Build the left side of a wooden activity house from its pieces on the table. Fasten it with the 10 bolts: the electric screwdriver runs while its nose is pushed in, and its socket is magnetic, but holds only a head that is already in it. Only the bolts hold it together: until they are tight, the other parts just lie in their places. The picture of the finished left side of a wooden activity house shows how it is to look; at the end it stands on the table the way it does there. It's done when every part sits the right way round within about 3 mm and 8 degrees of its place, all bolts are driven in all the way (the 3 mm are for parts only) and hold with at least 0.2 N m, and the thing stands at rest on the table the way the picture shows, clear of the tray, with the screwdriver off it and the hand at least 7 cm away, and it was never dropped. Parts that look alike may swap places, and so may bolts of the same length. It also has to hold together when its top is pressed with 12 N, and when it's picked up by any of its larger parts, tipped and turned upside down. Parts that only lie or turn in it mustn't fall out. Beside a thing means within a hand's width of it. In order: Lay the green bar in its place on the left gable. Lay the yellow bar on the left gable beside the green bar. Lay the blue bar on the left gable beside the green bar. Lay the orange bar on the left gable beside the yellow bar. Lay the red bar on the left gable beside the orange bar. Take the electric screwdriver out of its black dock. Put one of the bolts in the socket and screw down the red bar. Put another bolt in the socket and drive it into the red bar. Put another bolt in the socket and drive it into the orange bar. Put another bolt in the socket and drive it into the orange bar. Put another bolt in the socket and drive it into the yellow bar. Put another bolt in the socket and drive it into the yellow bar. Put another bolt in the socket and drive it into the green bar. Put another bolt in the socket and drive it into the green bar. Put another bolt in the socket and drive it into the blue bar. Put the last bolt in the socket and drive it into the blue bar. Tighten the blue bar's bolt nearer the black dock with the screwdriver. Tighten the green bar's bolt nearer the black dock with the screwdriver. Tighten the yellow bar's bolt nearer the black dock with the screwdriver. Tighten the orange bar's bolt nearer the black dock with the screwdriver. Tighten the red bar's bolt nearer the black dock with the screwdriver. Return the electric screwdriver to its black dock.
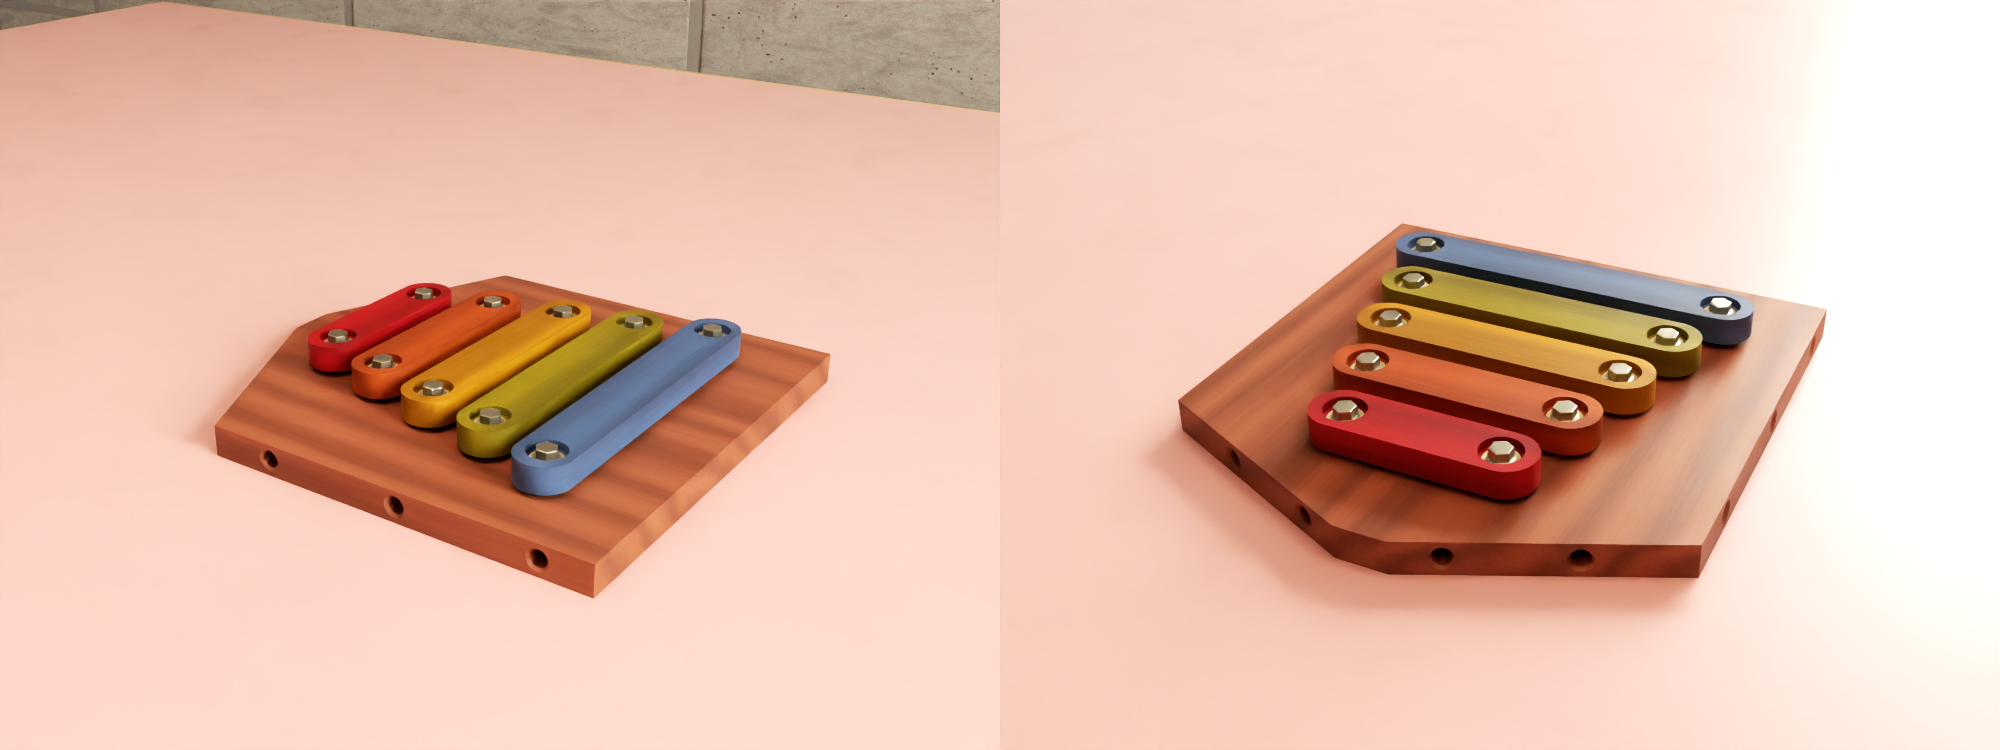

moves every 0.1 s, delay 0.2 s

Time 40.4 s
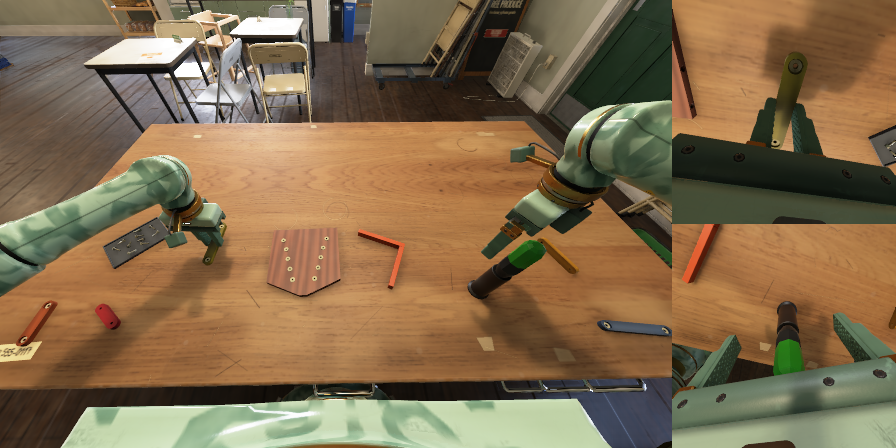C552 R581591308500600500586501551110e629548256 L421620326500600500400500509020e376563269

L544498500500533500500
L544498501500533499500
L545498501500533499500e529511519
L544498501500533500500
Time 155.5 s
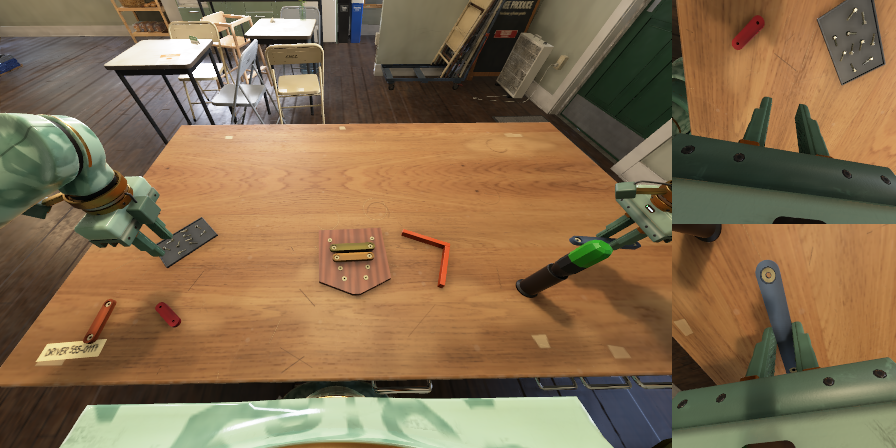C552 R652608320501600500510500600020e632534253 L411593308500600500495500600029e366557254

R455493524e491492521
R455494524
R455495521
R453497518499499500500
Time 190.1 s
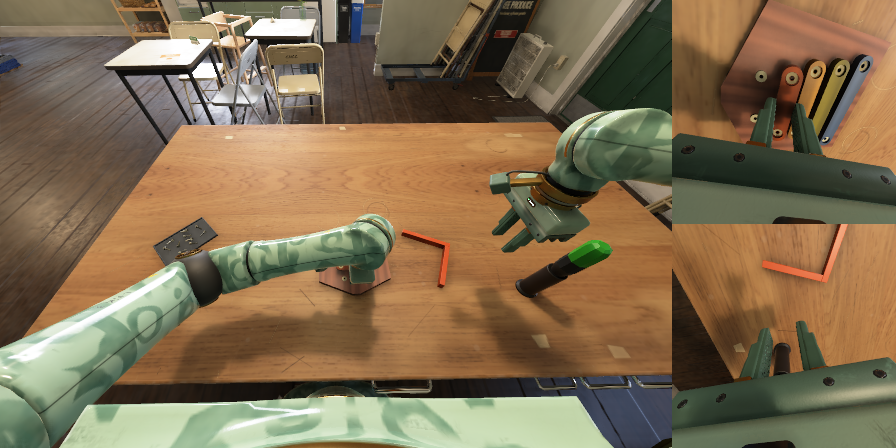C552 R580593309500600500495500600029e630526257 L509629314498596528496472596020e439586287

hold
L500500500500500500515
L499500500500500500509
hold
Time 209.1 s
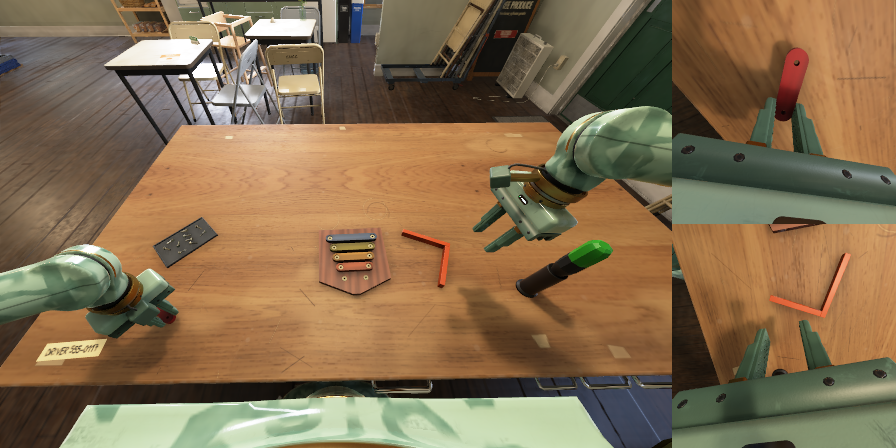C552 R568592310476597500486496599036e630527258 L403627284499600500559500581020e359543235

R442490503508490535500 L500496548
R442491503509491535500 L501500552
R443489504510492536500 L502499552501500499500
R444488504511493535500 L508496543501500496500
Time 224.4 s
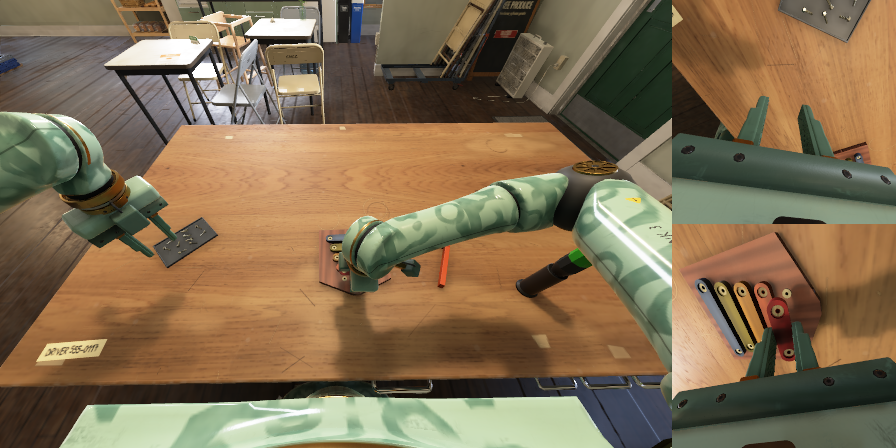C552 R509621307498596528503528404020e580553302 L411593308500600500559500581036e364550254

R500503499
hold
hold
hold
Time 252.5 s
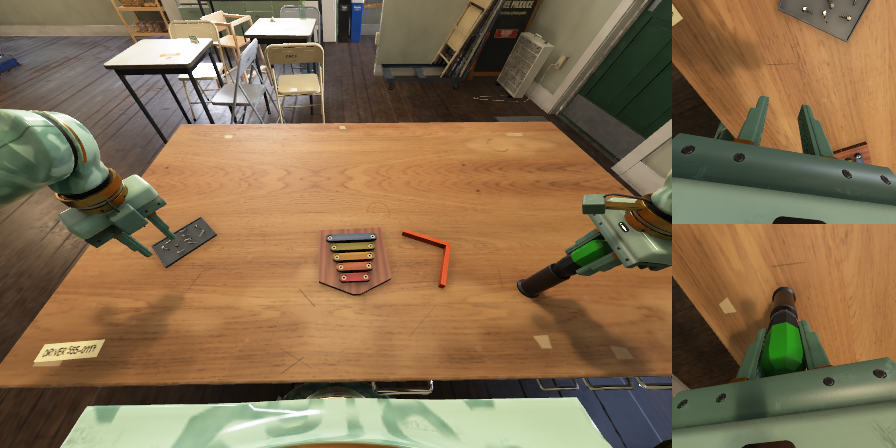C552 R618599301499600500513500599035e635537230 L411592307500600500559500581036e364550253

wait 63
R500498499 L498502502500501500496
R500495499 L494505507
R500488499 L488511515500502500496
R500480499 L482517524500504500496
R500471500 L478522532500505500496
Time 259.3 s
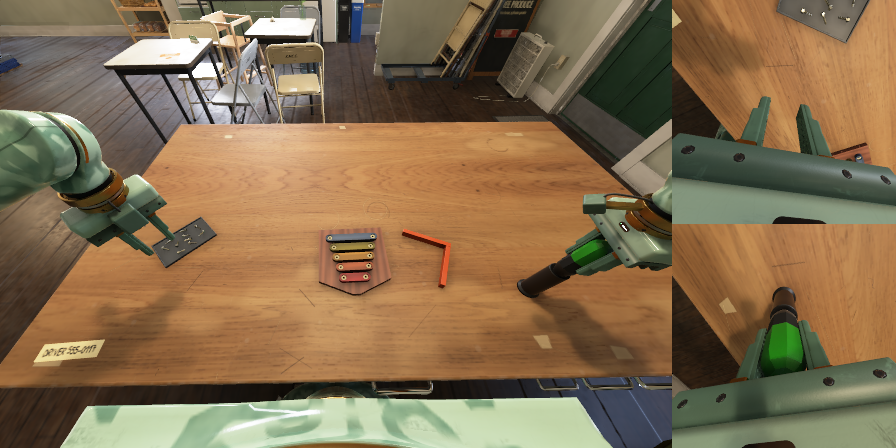C552 R618599300499600500513500599035e635537230 L410593309500600500560500580032e364550254

R500464500 L475524535500506500496
R500459501 L475525535501506500496
R500456500 L476524533501505501496
R500457503 L480520528501504501496
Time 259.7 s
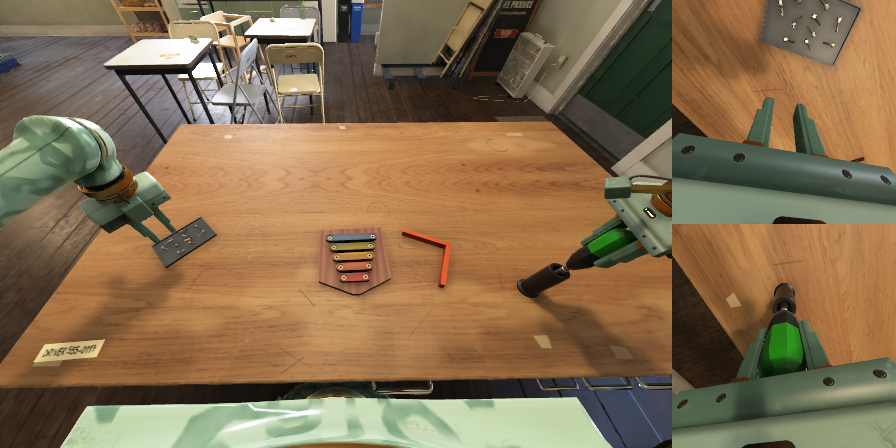C552 R618588300499600500513500599035e635536230 L401601321501600499565500576024e367556258

R500462507 L486513521501503501496
R499469517 L491508512502502501496
R499479530 L496503505501501500496
R498488541e493483539 L499500501501500500497
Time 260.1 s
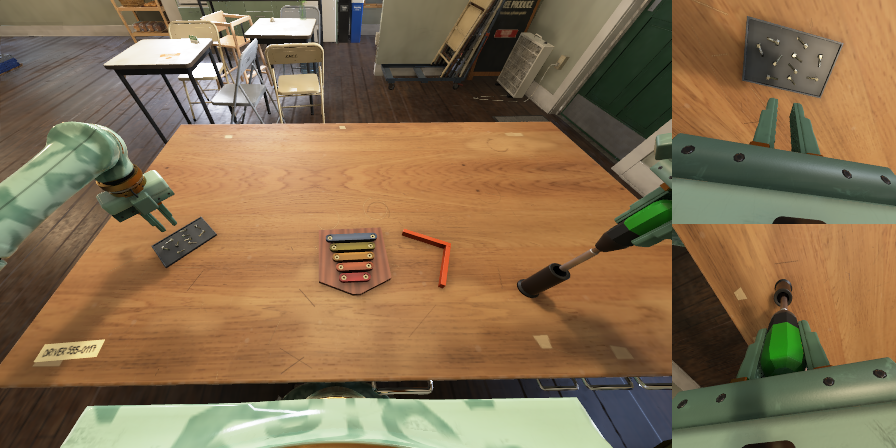C552 R618572302499600500513500599034e635534233 L393609332500600499569501572016e373563264

R498495548 Le501502500
R493498545501503499500e488484540
R485501536501507499500
R473498523501513499500 L499499500
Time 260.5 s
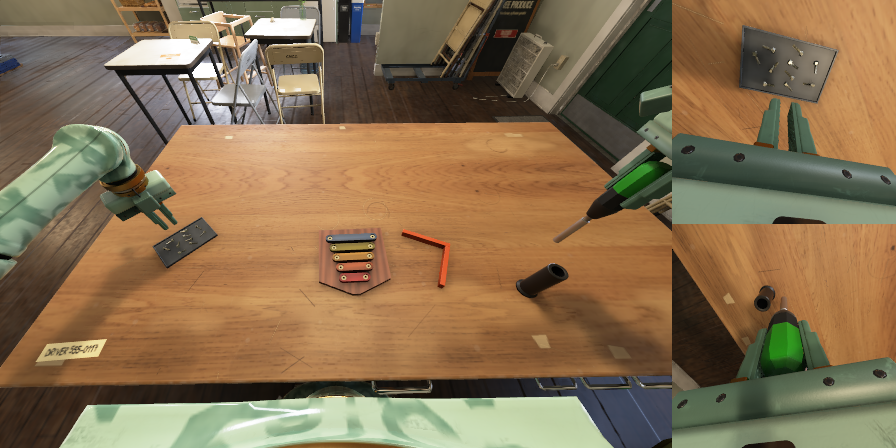C552 R618567318499600500513501599034e633529249 L392611334500600500570500572011e374564265

R461500507501519500500
R453500498501523500500
R449500493500525500500e494489510
R448501492500526501500 Le497502501
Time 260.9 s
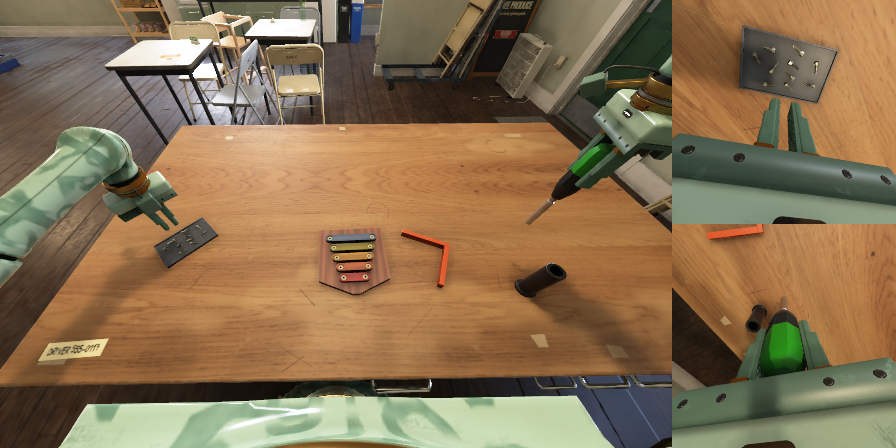C552 R607568328500600500530500595034e629526260 L392612335500600500570500572011e374565265

R447500492500526501500e490486514
R448503491499526501500 Le497504501
R447498492500527500500e484479518
R447502490500527500500
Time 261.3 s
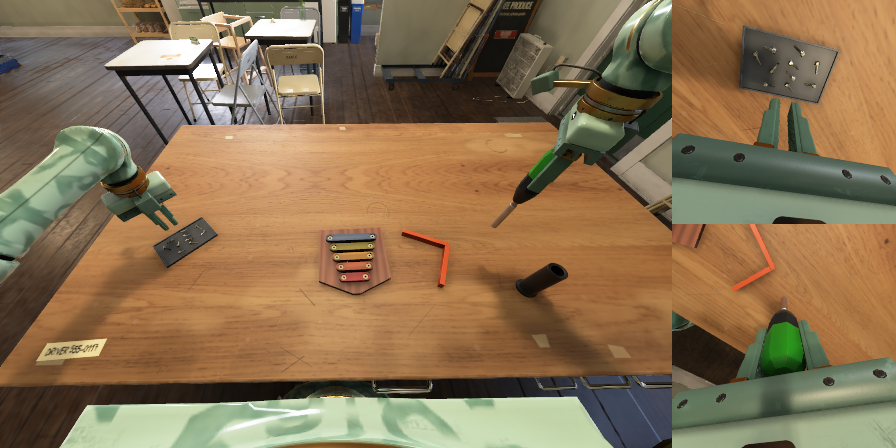C552 R586569325500600500562500578034e626522265 L392612334500600500570500572011e374564265

R447498492500526501500
R449500491500525501500
R451500491500525501500
R458501492500521501500
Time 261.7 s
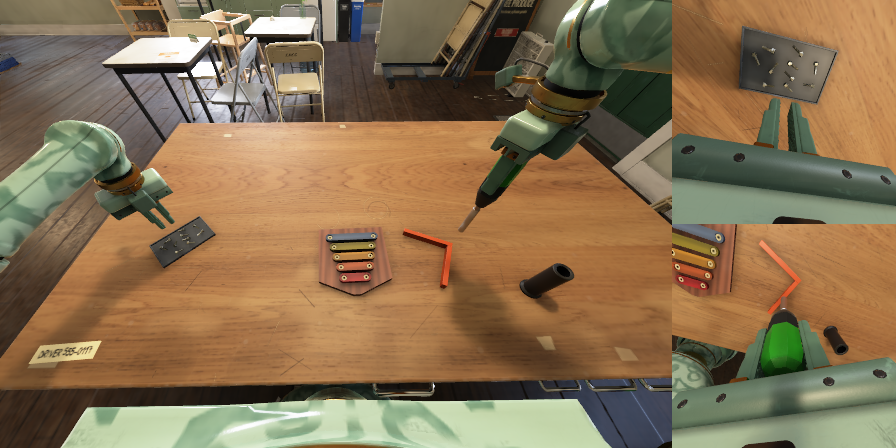C553 R565567321501600500587499550034e618512272 L392609333500600500570500572011e373563263

R469500494500515501500
R482499496500509500500
hold
hold
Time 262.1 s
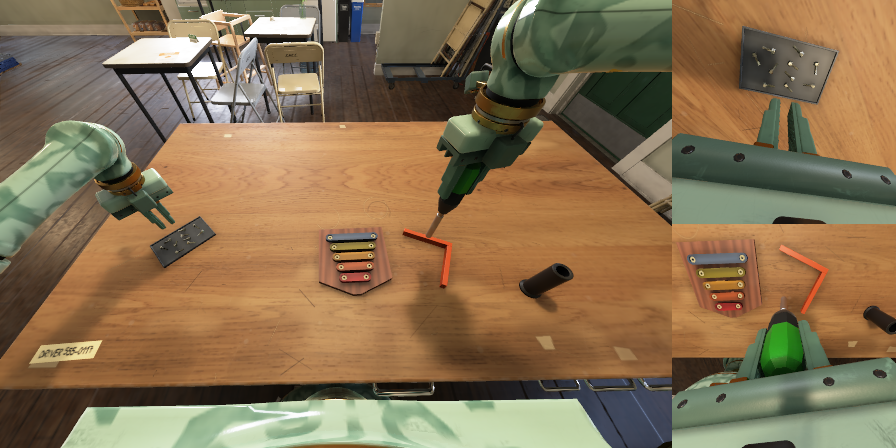C552 R548568318500600500598500522034e609505280 L392609333500600500570500572011e373563264

hold
hold
hold
hold
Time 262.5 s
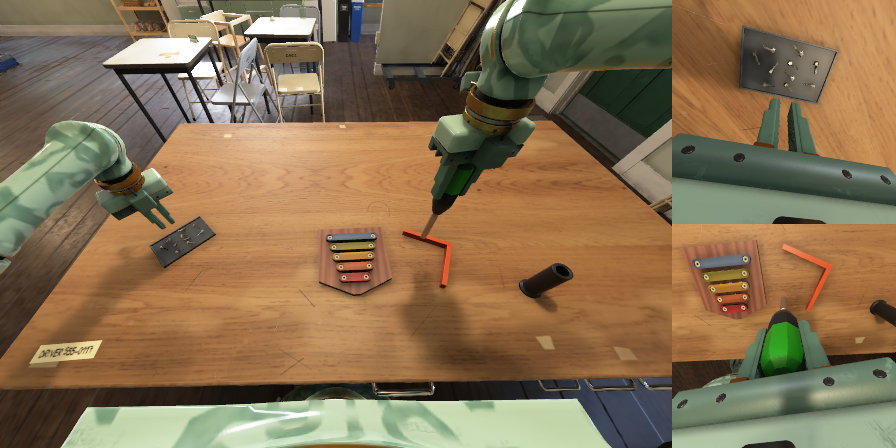C552 R546568318500600500598500519034e607504281 L392609333500600500570500572011e373563264

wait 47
L500500501500500500503
L501503506500496500500
L503507512500491500496
L505514521500485500500
L506518527500481500500
L505518525500482500500
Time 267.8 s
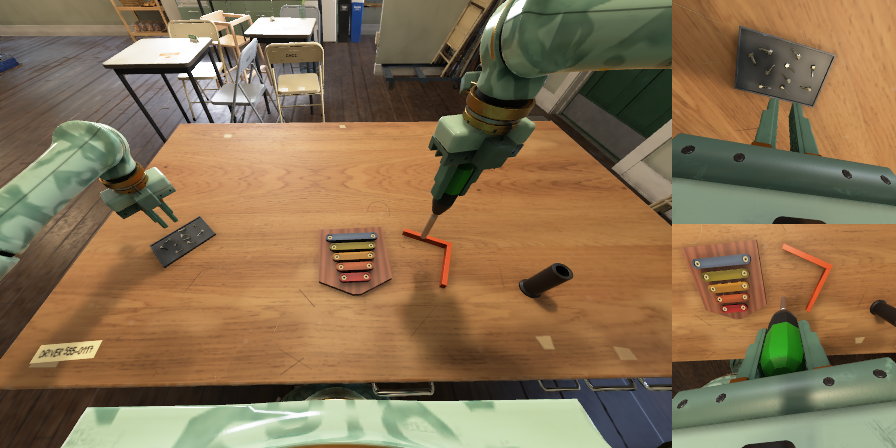C552 R546568318500600500598500519034e607504281 L393610336500600500565500576011e375564266

L504516518501487501500
L502511510501493501500
L501508504
L500505501501499500500
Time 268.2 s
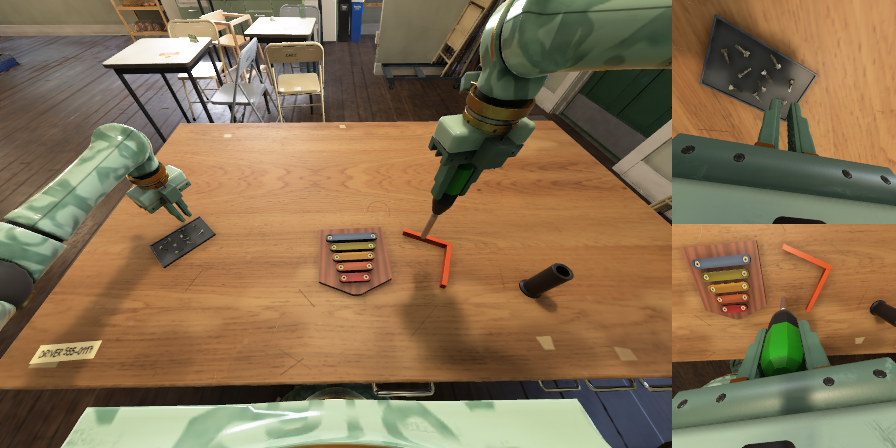C553 R546568318500600500598500519034e607504281 L395618346500600499546500589010e383567274

hold
L500501499
hold
hold
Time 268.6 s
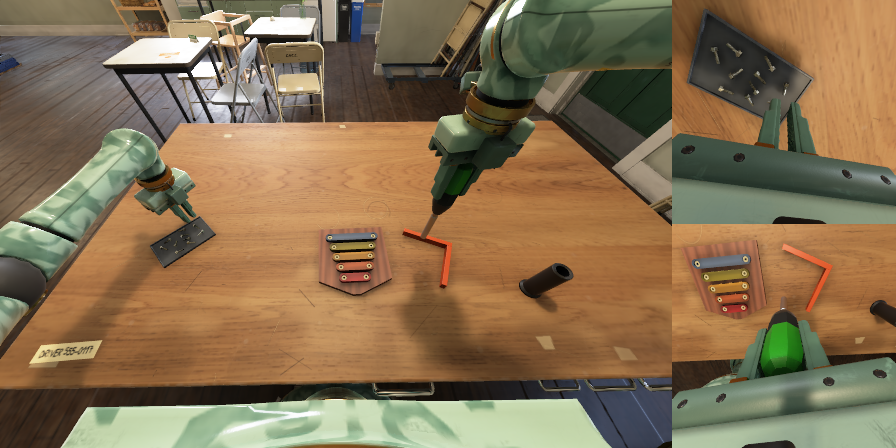C552 R546568318500600500598500519034e607504281 L395620347500600500543500590010e384569275

hold
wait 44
L500501500500500500503
L500504500500499500500
L500509500500497500496
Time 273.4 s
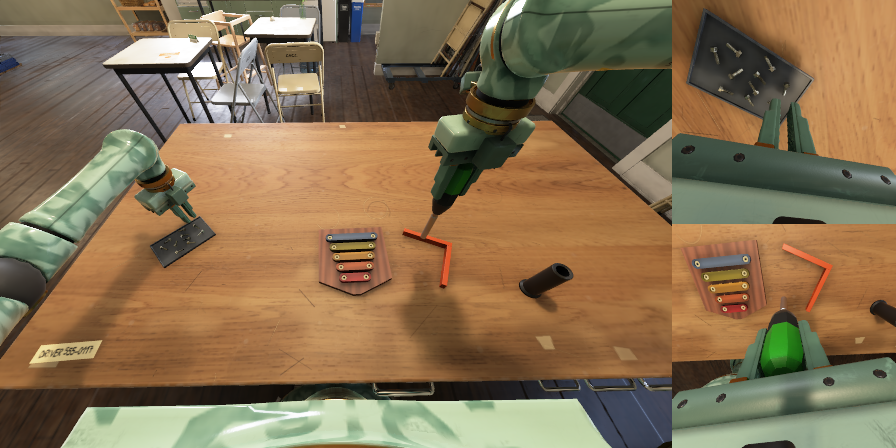C552 R546568318500600500598500519034e607504281 L395621347500600500544500590012e384569275

L500514499500496500500
L500515499500496500500
L500512499500497500504
L500507499
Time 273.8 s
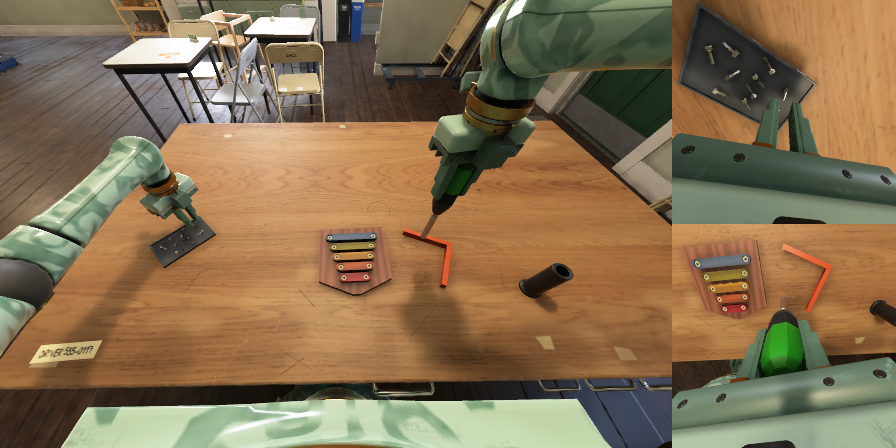C552 R546568318500600500598500519034e607504281 L395625347500600500540500592013e385570275

hold
L501500500
hold
L500500500
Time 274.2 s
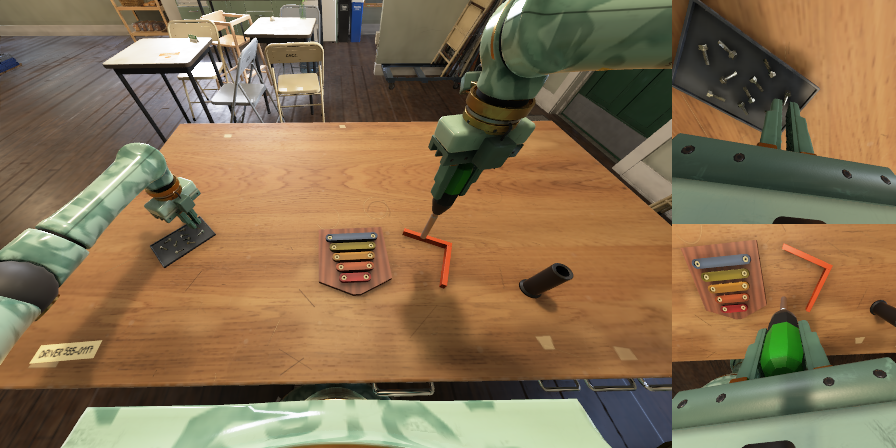C552 R546568318500600500598500519034e607504281 L395628347500600500538500592007e386571275

L499501499
L500503499
L500505499
L500506500
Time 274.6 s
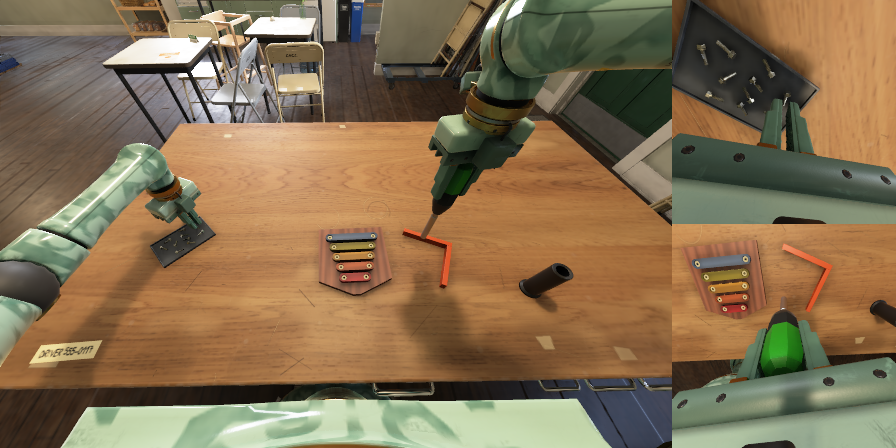C552 R546568318500600500598500519034e607504281 L395629347500600500538500592007e386572275

L500506500
L500505499
L500504499
hold
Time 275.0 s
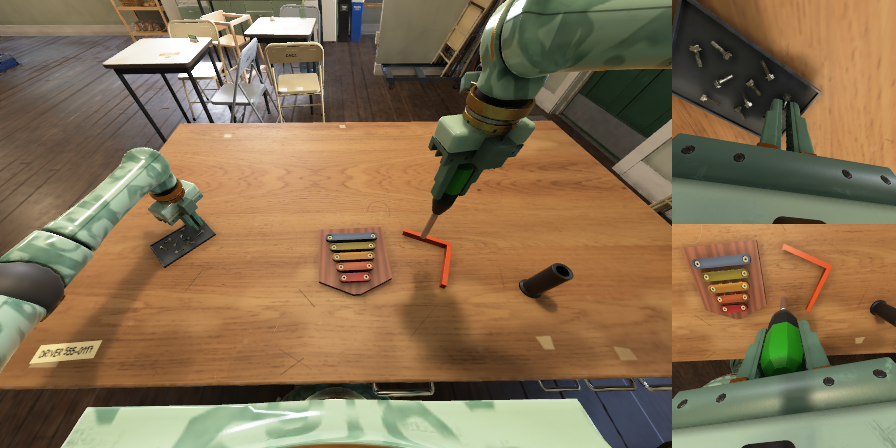C552 R546568318500600500598500519034e607504281 L395631347500600500538500592007e387573275

hold
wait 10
L500500499500500500493
hold
hold
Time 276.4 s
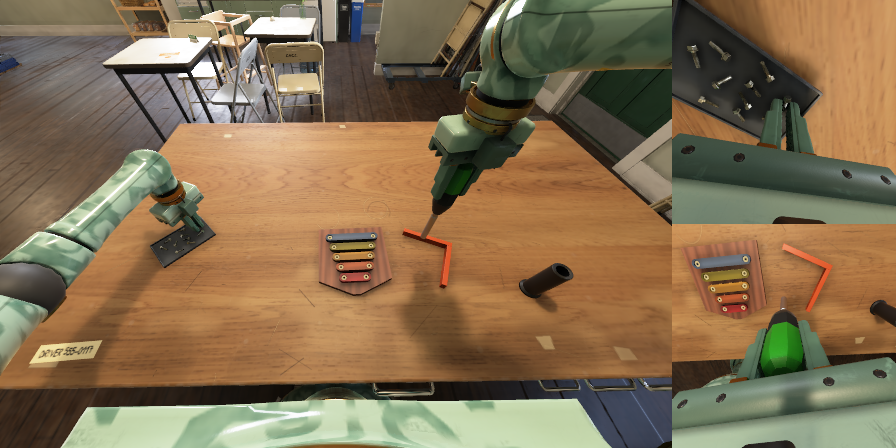C552 R546568318500600500598500519034e607504281 L395632347500600500538500592007e387573275

hold
hold
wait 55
R495499501500500501500 L500497500
R488499503499500501500 L500494500
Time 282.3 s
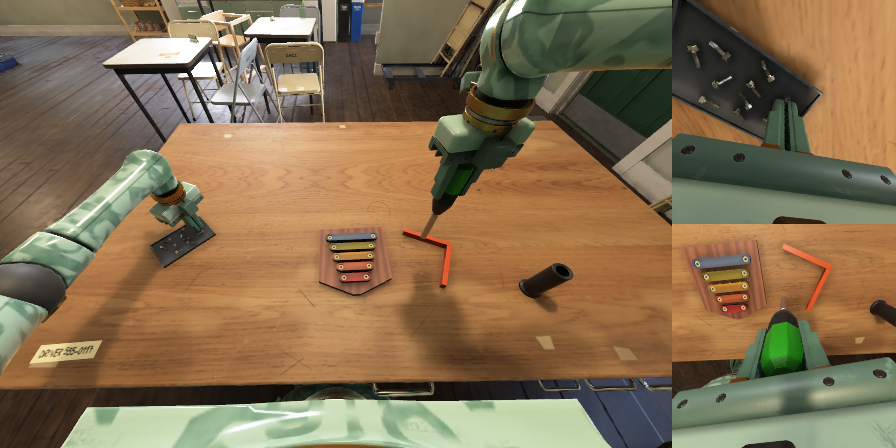C552 R546568318500600500598500519034e607504281 L395632347500600500538500592002e387573275

R476500506497500502500 L503488499501502499500
R464500510495500504500 L508483497503505498500
R455501513494500505500 L518482494507512497500
R452501515494500505500 L532485490511520495500
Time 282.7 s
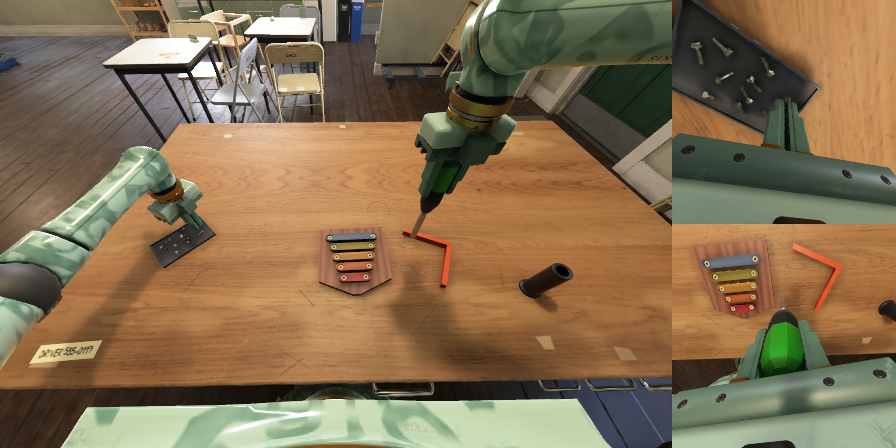C552 R539568320498600496598503519034e603504284 L396629347501600501540499592002e386572275

R450502515494500505500 L543489487515527494500
R450501515494500505500 L550492485518531494500
R449501515493500505500 L552493484520533495500
R449500515494501505500 L553494484521533497500
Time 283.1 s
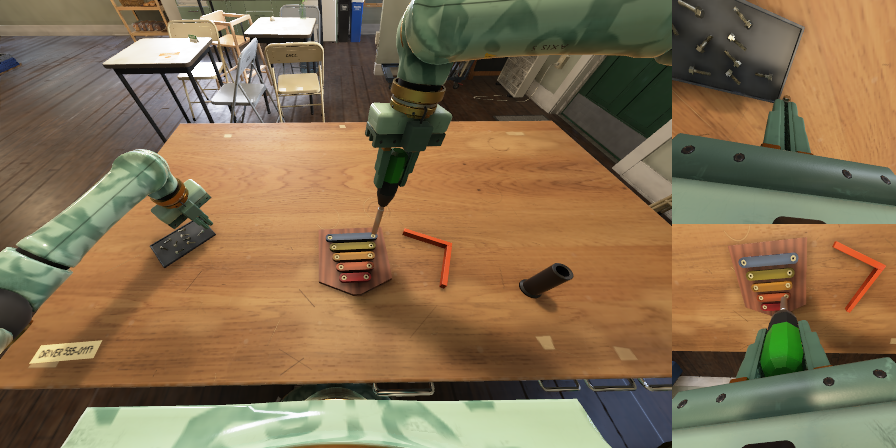C552 R519570326492599487598511518034e587506295 L410623343509598517565481574002e381573267

R449501515494500505500e454524517 L553494484523532499500e500517474
R450500515494500506500e453534515 L554494483525531501500
R454502514494500505500e454535511 L553493484526529502500e505519477
R461502511495501504500e457529506 L553492484527528504500
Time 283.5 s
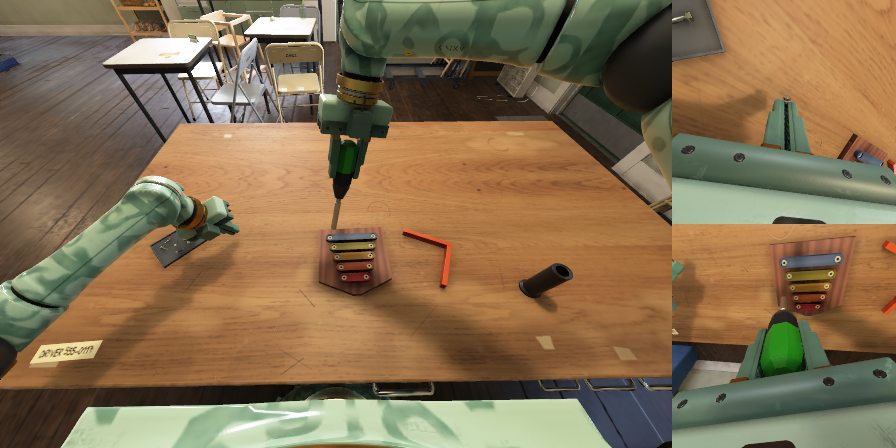C552 R498570333485596477597519517034e568512303 L432621336525589538589463528002e379579256

R472506507497501503500 L553494483528527506500
R484504503e483514500 L553491484530525507500
R494503499500500501500 L551492482530523508500
R499502497 L548493482529520509500
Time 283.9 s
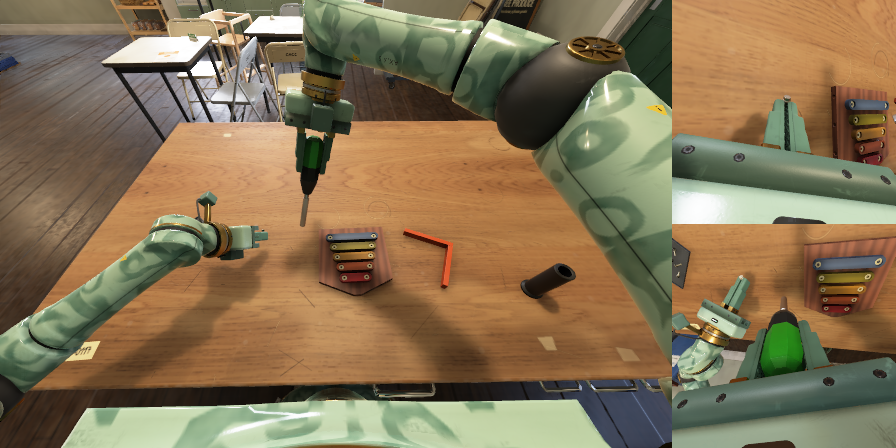C553 R484571337480593471596525515034e551523305 L454618329538572557592469477002e382587247

R500502499e501507501 L540495485524516509500
L529496490518511506500
L517497494510506503500
hold
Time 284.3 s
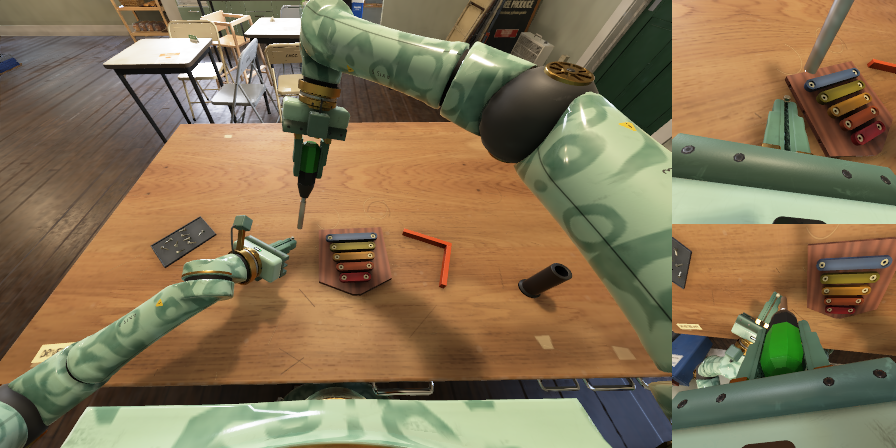C552 R483574337480593471596526515034e549528306 L472616323547553570584495447002e388595241

hold
L500500500500500500500
L500500500
hold
hold
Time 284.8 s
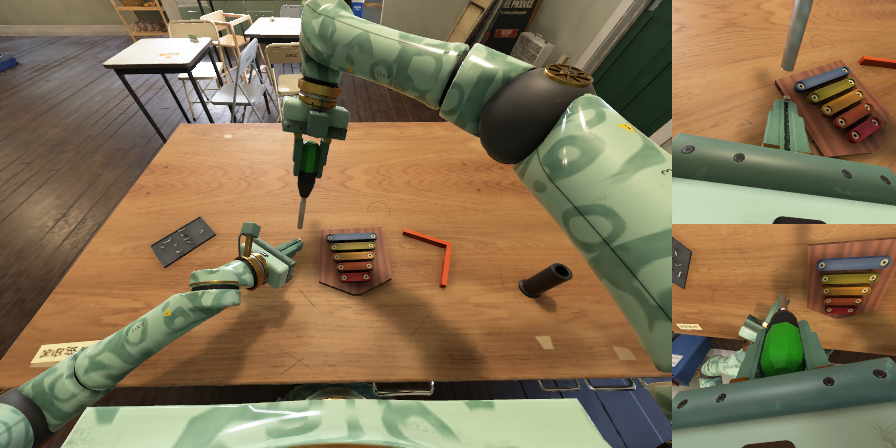C552 R483574337480593471596525515034e549528306 L475615322549550571582500443002e390596240

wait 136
R500500499
R500501497
R500504495
R500506493
R500508493
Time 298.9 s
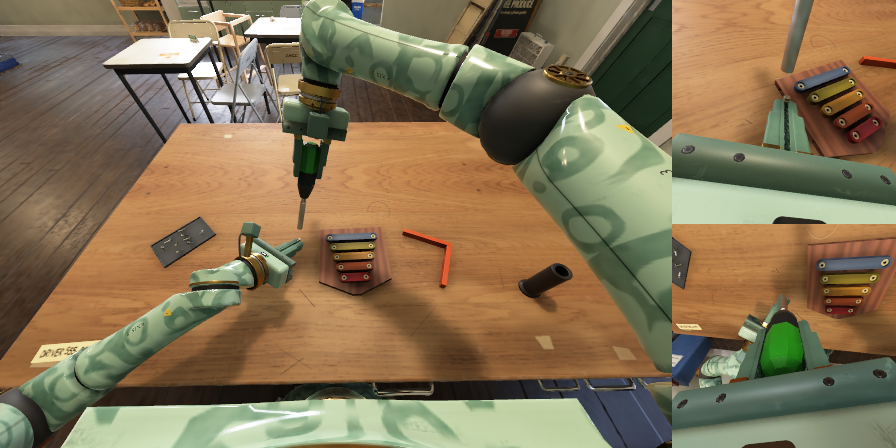C552 R482574337480593471596525515034e549529306 L475615323549550571583500444002e390596240

R500508493
R500507494
R499506495 L500499499
R499504497
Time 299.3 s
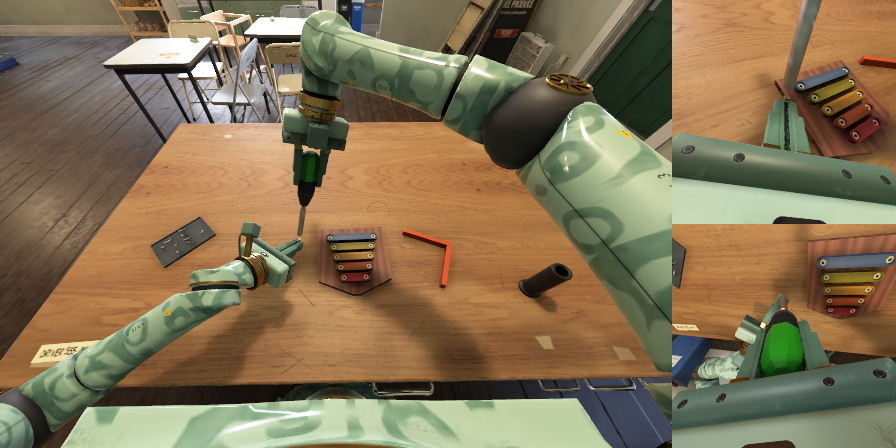C552 R482578334480593471596525515034e551531307 L475615323549550571583500443002e390596240

R499504497
R499505497
R499506497
R498506497
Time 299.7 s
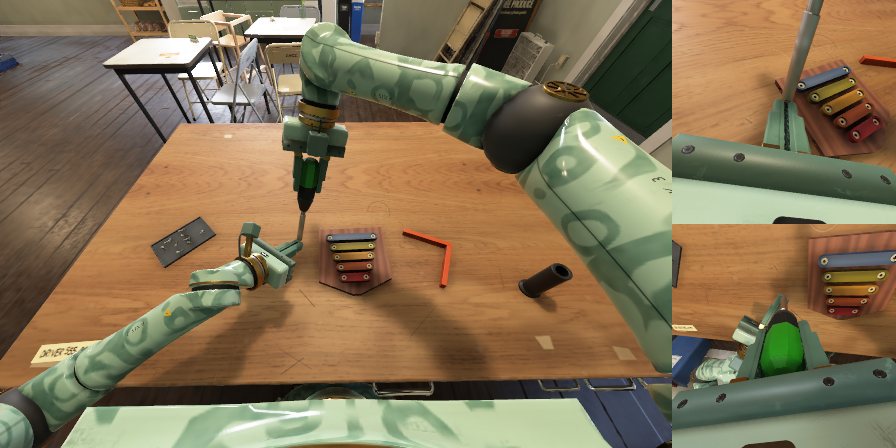C552 R482580333480593470596526515034e552532307 L474616322549550571583500444002e390596240

R499505497499500500500
R499504497
hold
hold
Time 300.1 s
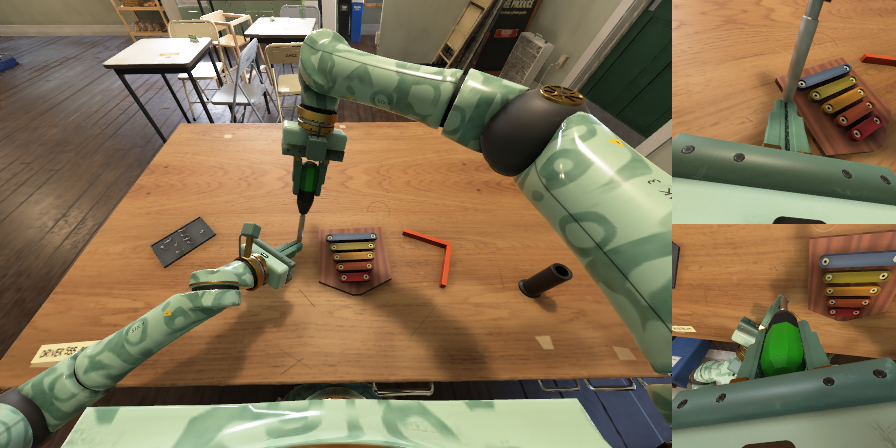C552 R482582332480593471596526515034e552533307 L474616322549551571582500443002e390596240

R499501499
R500499499
R500498499
R500497499
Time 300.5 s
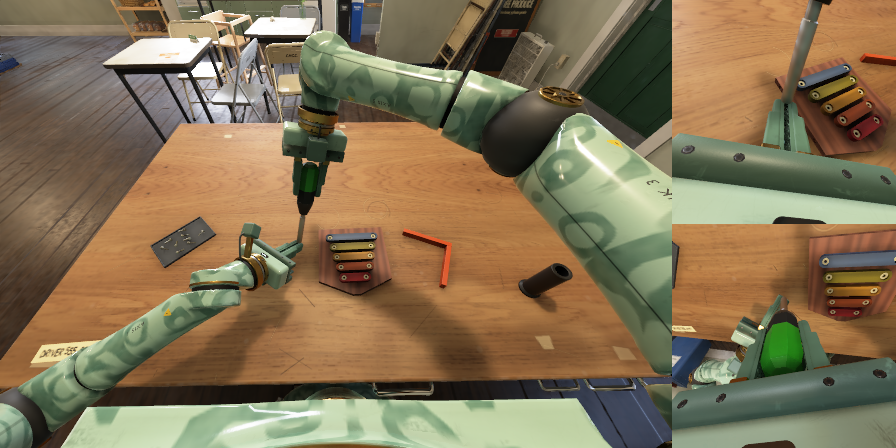C552 R482582332480593470596526515034e552533307 L474616322549551571582500443003e390596240

R500497500
hold
hold
hold
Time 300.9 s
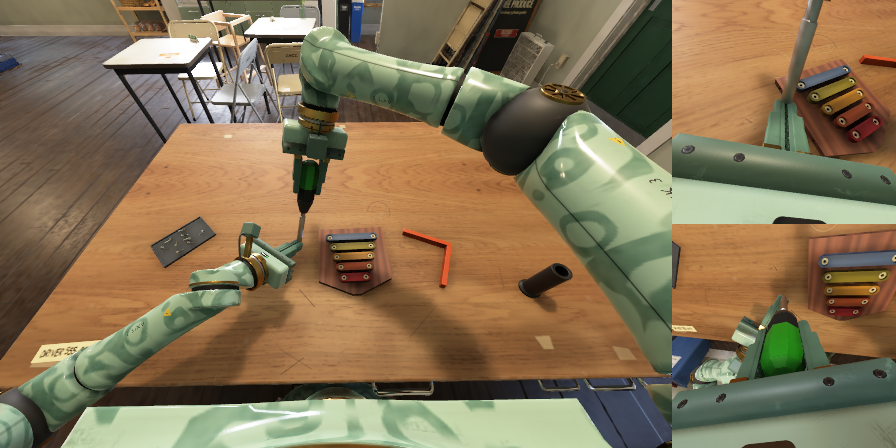C552 R482581333480593470596526515034e552533307 L474616322549550571583500444001e390596240

hold
hold
R500499499
hold
